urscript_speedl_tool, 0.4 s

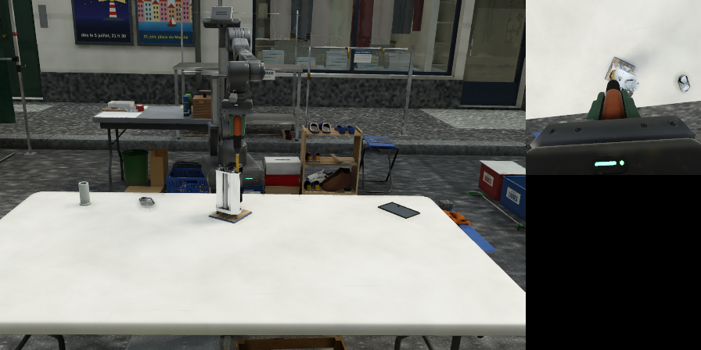R -87 403 1756, 1 100 1, -100 1 2, 30. Base. Camera 1518, 1 31 95, 100 -2 0

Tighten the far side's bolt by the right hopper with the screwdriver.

speedl(in_tool([0.000, 0.000, 0.002, 0.00, 0.00, 0.00]), a=5)
rq_move(254)
set_base([0.000, 0.000, 0.000])
